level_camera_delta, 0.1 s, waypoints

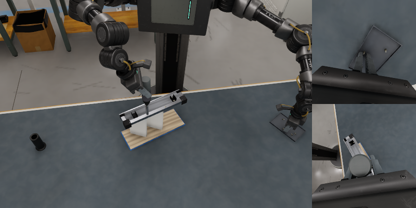R -30 753 661, 51 86 8, 16 0 -99, 37. L 656 1080 701, 0 100 0, 55 0 83, 10. Base. Camera 1099, 0 78 62, 100 -1 0

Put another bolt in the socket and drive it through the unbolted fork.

R502498502499500500490 L500502500500500500499 B500500500
